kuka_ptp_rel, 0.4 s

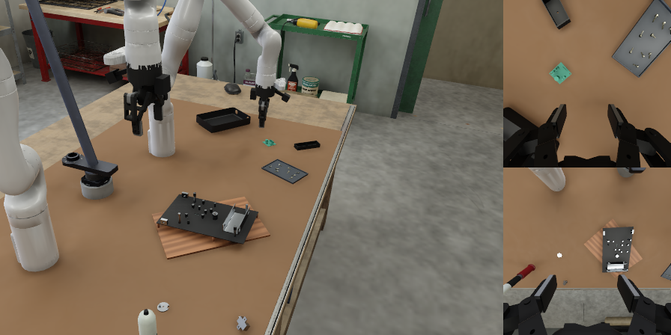R joints 28 -1 -1 92 0 90 152, 329 -183 396, 0 0 -100, 0 100 0, 85. L joints -12 24 20 113 -12 46 26, 406 502 140, 0 -1 -100, 21 -98 1, 61. Camera 830 -972 829, -25 82 -51, 94 33 6

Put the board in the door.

L: PTP_REL {A1 -3.12, A2 8.32, A3 5.14, A4 -3.27, A5 -8.31, A6 -2.90, A7 -14.84}
